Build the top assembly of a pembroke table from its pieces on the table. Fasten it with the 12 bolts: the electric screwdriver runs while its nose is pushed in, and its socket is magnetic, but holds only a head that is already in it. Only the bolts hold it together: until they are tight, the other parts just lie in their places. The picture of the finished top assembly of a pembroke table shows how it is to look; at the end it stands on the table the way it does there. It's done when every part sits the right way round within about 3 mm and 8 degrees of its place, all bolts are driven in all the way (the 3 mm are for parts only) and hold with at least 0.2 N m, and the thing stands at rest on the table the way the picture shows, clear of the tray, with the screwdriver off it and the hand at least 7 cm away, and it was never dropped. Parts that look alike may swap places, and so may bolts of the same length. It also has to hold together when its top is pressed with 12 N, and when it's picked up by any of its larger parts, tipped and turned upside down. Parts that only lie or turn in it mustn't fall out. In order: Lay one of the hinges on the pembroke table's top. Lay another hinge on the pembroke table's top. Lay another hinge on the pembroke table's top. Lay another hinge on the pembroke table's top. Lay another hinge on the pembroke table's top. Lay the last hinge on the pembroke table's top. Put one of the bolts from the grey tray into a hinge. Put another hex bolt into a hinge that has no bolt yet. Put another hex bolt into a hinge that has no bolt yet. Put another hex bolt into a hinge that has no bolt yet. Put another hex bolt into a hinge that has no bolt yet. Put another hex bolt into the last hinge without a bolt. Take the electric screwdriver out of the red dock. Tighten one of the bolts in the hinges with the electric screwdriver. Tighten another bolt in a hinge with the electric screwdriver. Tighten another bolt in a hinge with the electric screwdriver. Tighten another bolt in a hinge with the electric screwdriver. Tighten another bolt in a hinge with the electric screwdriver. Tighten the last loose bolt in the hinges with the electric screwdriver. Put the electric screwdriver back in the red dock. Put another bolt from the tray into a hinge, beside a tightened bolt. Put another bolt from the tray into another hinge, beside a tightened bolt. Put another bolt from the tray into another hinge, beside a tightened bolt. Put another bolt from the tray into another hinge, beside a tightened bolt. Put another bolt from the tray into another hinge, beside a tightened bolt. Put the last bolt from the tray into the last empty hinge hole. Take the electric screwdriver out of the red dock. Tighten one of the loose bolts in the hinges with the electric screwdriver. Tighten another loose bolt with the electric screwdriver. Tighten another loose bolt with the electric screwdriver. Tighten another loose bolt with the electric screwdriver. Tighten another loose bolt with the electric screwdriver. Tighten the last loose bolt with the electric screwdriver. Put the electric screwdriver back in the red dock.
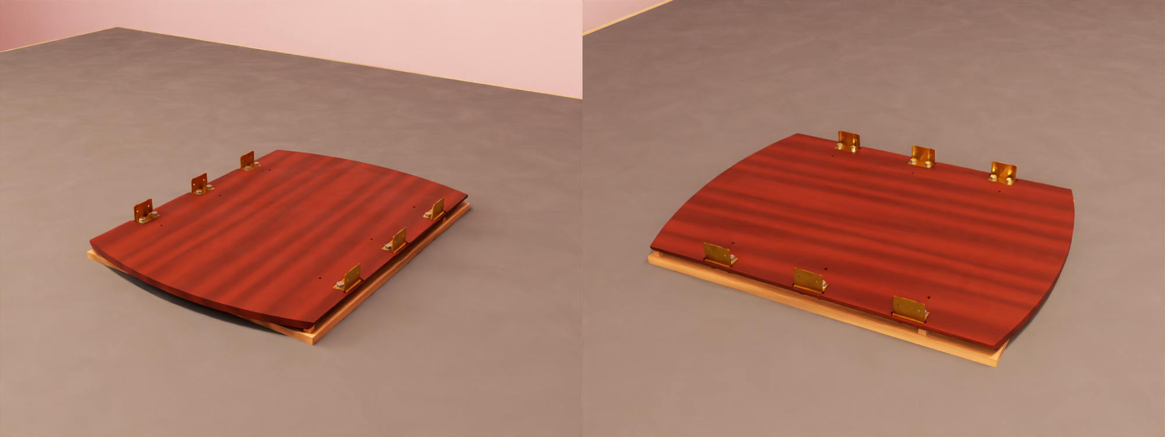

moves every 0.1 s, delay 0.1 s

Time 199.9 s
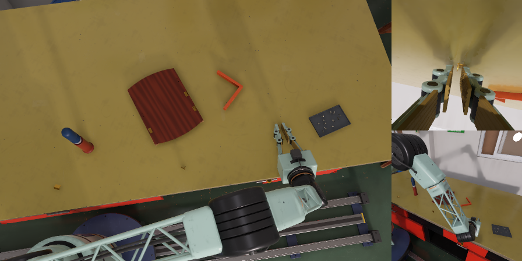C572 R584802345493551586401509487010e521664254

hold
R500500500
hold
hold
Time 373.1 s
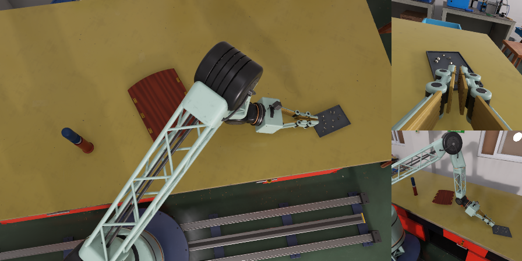C572 R611798354594533497501490401006e511654334

R451499501488505512500
R451499500489504512500
R450498500490504513500
R449498500491504514500
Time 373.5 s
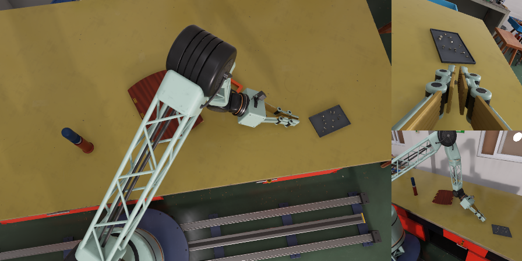C572 R591797354589545487499474403006e496644337

R448498500492504514500
R448498500493503515500
R448498499494503515500
R449498499496502516500
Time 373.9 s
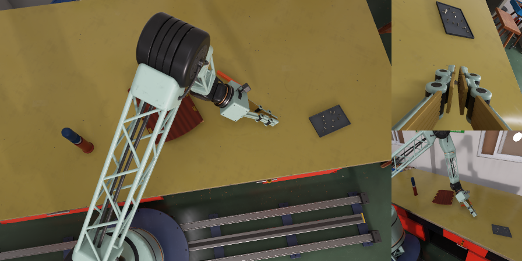C572 R572796354580556480502465406006e486637337

R450498500497502517500
R450497499497501517500
R449498500498501518500
R449497499499501518500
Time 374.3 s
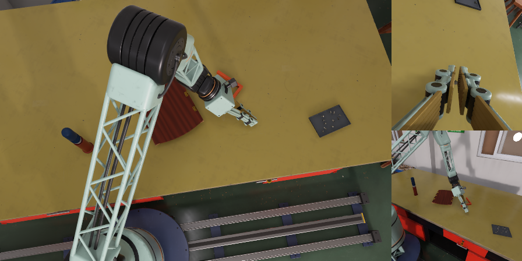C572 R551795354567570476508461408006e475626333

R448497499500500518500
R447498498501499518500
R448499497502499517500
R449499497502499517500
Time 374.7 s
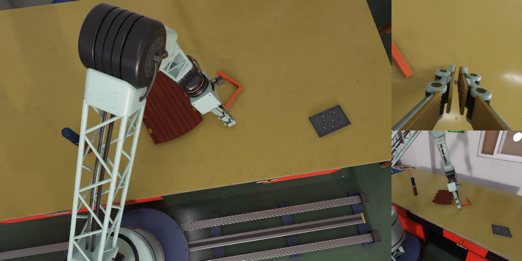C572 R529794353552583477518464409006e466617326

R449498498502499517500
R449498499503498517500
R448498499504497517500
R448498499504497516500
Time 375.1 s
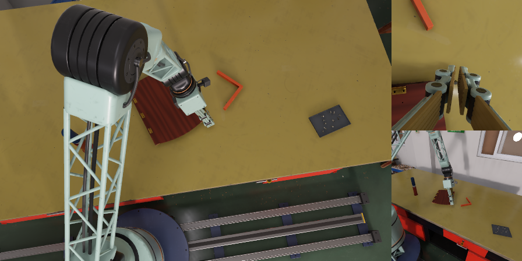C572 R508793353535592482527471408006e460609319

R448499498504497515500
R448500497505497515500
R448500497505496514500
R448499497505495513500
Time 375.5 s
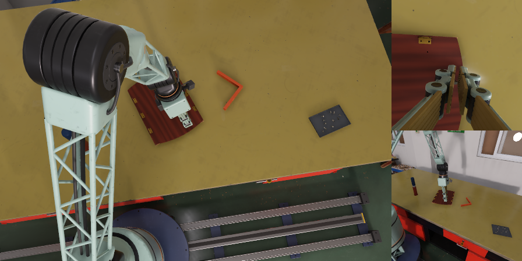C572 R486792352520597489537482409006e454603313

R448499498505495512500
R450498497505495510500
R454499498504495509500
R466503498503496507500
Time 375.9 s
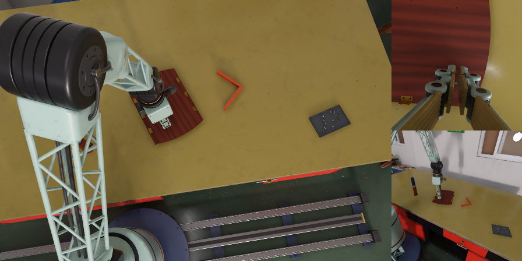C572 R465791351508600497545494411006e446599308

R479507498502497505500
R489511498
R494512498
R497510500
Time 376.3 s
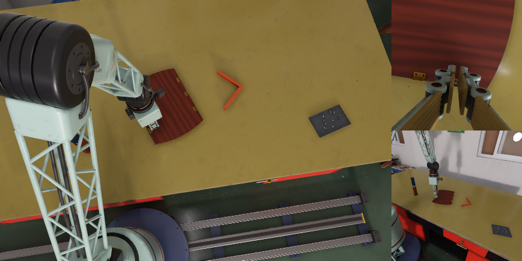C572 R454794350503600501549499413006e443599309

R498507500500500501500
hold
R500501500
hold
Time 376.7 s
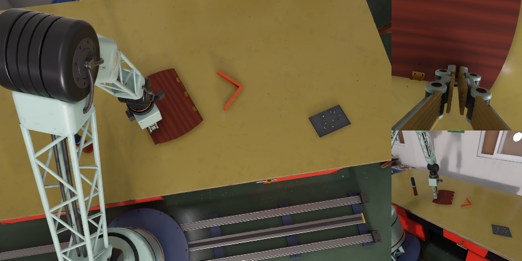C572 R453797350501600501549500413006e444601312

hold
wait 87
R500501500
R499502500
R499502500
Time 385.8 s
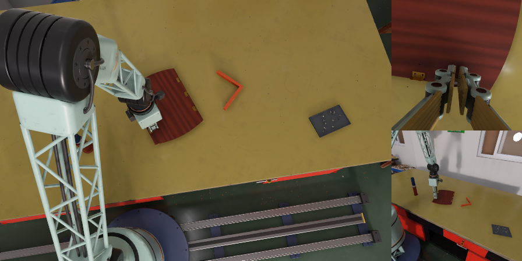C572 R453797350501600501549500413006e444601312

hold
hold
hold
R500501500
hold
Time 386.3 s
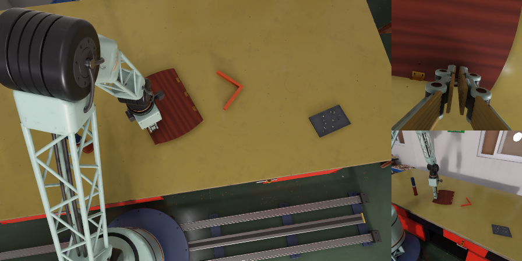C572 R453798350501600501549500413006e444601313

R500500500
hold
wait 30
R500501500
R500502500
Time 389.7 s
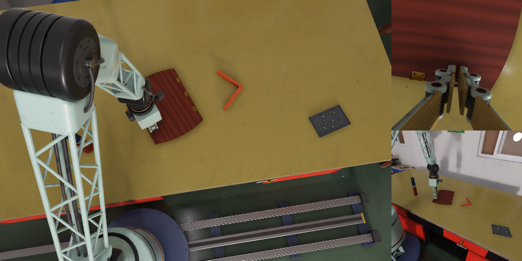C572 R453798350501600501549500413006e444601313

R500503500
R500503500
R500503500
R500502500
